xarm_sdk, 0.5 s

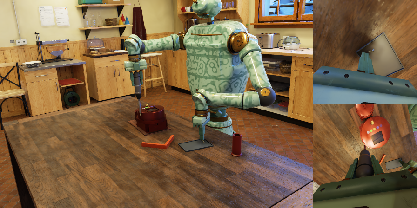R 516 -88 292, -3 -1 -100, -94 34 3, 36. L 336 217 24, 0 0 -100, 91 43 0, 0. Base. Camera 1244 1215 615, -52 -80 -29, -83 56 -6
right.set_servo_cartesian([516.4, -88.0, 291.8, 178.5, -1.0, -110.1])
right.set_gripper_position(275)
left.set_servo_cartesian([335.6, 217.1, 23.5, -179.8, 0.1, 115.2])
left.set_gripper_position(0)
base.move(0.0, 0.0, 0.0)

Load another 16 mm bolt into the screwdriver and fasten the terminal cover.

right.set_servo_cartesian([516.1, -88.0, 293.0, 178.5, -1.0, -110.1])
right.set_gripper_position(198)
left.set_servo_cartesian([336.4, 218.0, 20.5, -179.8, 0.1, 115.2])
left.set_gripper_position(3)
base.move(0.0, 0.2, 0.0)
